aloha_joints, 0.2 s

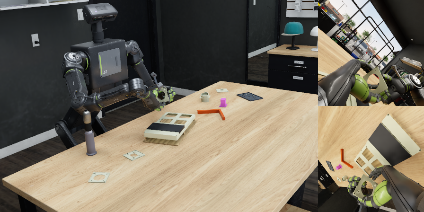R joints 57 29 -40 77 102 -89 100, 509 -54 180, -35 94 -3, 22 5 -97, 58, tips 15 11 125, 24 83 126, 6 84 125, -10 41 58, -22 42 52. L joints 16 19 -39 112 -23 -17 127, 502 -33 182, 35 -93 3, -91 -35 -22, 70, tips 15 -2 125, 24 -87 125, 6 -88 125, -10 -41 59, -21 -41 54. Torso joints 341. Base. Camera 1663 -1383 731, -62 71 -32, 76 64 -6
[0.282, 0.327, -0.682, 1.953, -0.403, -0.304, 2.209, 0.73, 0.015, -0.002, 0.125, 0.024, -0.087, 0.125, 0.006, -0.088, 0.125, -0.010, -0.041, 0.059, -0.021, -0.041, 0.054, 0.988, 0.511, -0.702, 1.346, 1.775, -1.559, 1.748, 0.61, 0.015, 0.011, 0.125, 0.024, 0.083, 0.126, 0.006, 0.084, 0.125, -0.010, 0.041, 0.058, -0.022, 0.042, 0.052, 0.341, 0.000, 0.000, 0.000]

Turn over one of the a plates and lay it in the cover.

[0.282, 0.328, -0.682, 1.953, -0.403, -0.305, 2.209, 0.58, 0.016, -0.008, 0.124, 0.023, -0.084, 0.125, 0.006, -0.084, 0.124, -0.010, -0.041, 0.059, -0.021, -0.041, 0.054, 0.988, 0.511, -0.702, 1.346, 1.775, -1.559, 1.748, 0.90, 0.015, -0.004, 0.125, 0.024, 0.098, 0.126, 0.006, 0.097, 0.125, -0.010, 0.041, 0.066, -0.021, 0.039, 0.057, 0.341, 0.000, 0.000, 0.000]
